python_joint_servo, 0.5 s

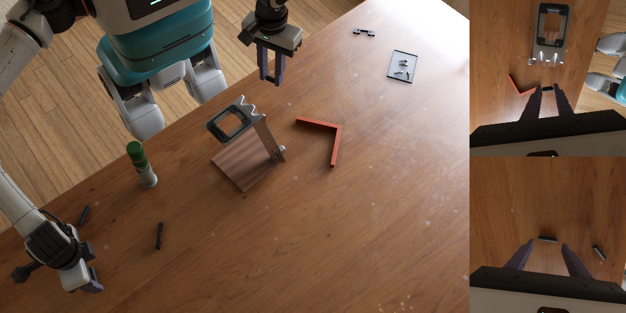R joints 76 63 -86 75 -94 80 -69, 496 -464 809, 0 1 -100, -99 16 0, 73. L joints 93 39 -77 123 -85 102 19, 367 137 980, 9 3 -100, -91 -41 -9, 31. Torso joints 333. Base. Camera 868 -302 1828, -38 25 -89, 55 83 0
right.servo_j([1.328, 1.102, -1.507, 1.312, -1.633, 1.394, -1.201])
right.gripper.move(0.073)
left.servo_j([1.629, 0.683, -1.345, 2.153, -1.480, 1.779, 0.325])
left.gripper.move(0.031)
torso.move(0.333)
base.move(0.000, 0.000, 0.000)

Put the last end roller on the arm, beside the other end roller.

right.servo_j([1.338, 1.106, -1.503, 1.319, -1.631, 1.407, -1.199])
left.servo_j([1.740, 0.360, -1.438, 1.900, -1.471, 1.717, 0.180])
left.gripper.move(0.028)
torso.move(0.328)
